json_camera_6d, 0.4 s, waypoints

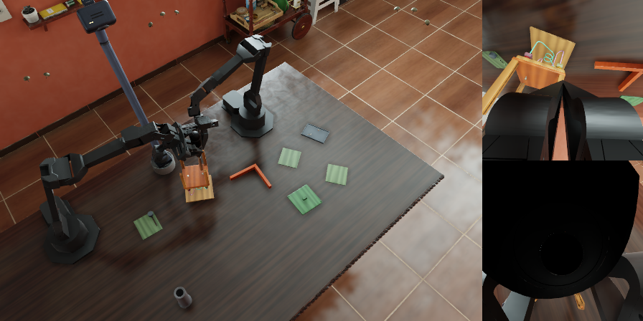R -155 -45 1293, 63 25 73, 33 77 -55, 36. L -157 -54 1454, 12 94 33, 92 -22 31, 0. Camera 1317, -3 -57 -82
{"right": {"position": [-0.155, -0.045, 1.293], "rotation": [0.704, -0.584, -0.403, 0.326, 0.771, -0.547], "gripper": 0.036}, "left": {"position": [-0.157, -0.054, 1.454], "rotation": [-0.364, -0.272, 0.891, 0.924, -0.224, 0.309], "gripper": 0.000}}

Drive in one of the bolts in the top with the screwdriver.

{"right": {"position": [-0.153, -0.039, 1.303], "rotation": [0.709, -0.573, -0.412, 0.311, 0.777, -0.547], "gripper": 0.031}, "left": {"position": [-0.190, -0.037, 1.459], "rotation": [-0.151, -0.159, 0.976, 0.979, -0.158, 0.126], "gripper": 0.000}}
